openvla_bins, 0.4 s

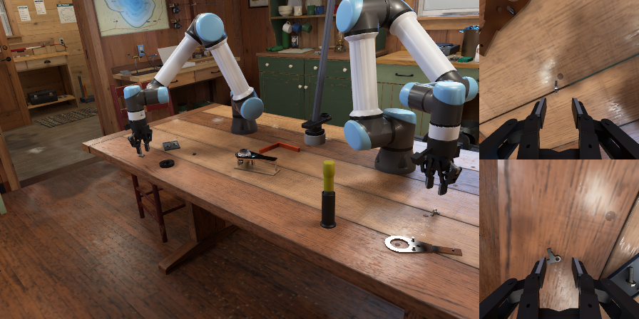R -463 -53 1801, 8 92 38, 56 -36 75, 41. L 582 73 1111, 7 92 38, -32 -34 88, 40. Camera 641, -8 -92 -38

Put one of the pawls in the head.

124 137 126 125 95 114 121 128 128 128 128 128 128 121
